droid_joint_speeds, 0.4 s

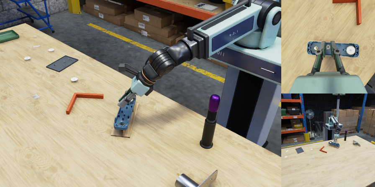R joints 13 79 3 12 -29 -51 -130, 593 -217 101, 40 -48 -78, -77 -63 0, 15. Torso joints 640. Base. Camera 1169 420 753, -59 -56 -58, -69 73 0

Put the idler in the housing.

[0.02, -0.07, 0.003, -0.005, -0.09, 0.10, 0.08, 0.90, 0.000, 0.000, 0.000, 0.000]
